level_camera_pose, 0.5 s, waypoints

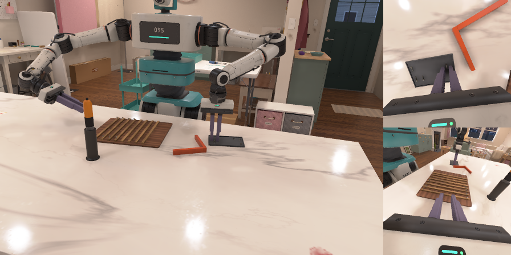R -459 398 1193, 90 44 -5, -6 0 -100, 25. L 115 480 1108, 0 100 4, -100 0 8, 13. Base. Camera 495, 1 37 93, 100 -4 0
R385600548590544495494500400025 L529620527500600504400500508013 B500500500

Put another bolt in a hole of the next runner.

L528620521
